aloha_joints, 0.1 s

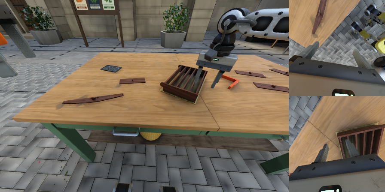R joints 118 42 -111 85 -69 90 -109, 492 -237 887, 0 0 -100, 52 85 0, 56. L joints 153 61 -115 105 -54 112 -15, 329 302 1033, 0 1 -100, -87 -50 0, 110. Torso joints 230. Base. Head 3 40. Camera 123 4 1112, 76 4 -65, 5 -100 0
[2.665, 1.063, -2.014, 1.833, -0.942, 1.956, -0.268, 1.00, 2.065, 0.729, -1.945, 1.492, -1.209, 1.571, -1.898, 0.51, 0.230, 0.000, 0.000, 0.000, 0.052, 0.705]

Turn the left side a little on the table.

[2.666, 1.064, -2.014, 1.833, -0.941, 1.958, -0.269, 1.00, 2.063, 0.726, -1.945, 1.490, -1.208, 1.571, -1.896, 0.51, 0.230, 0.051, 0.000, 0.003, 0.052, 0.705]
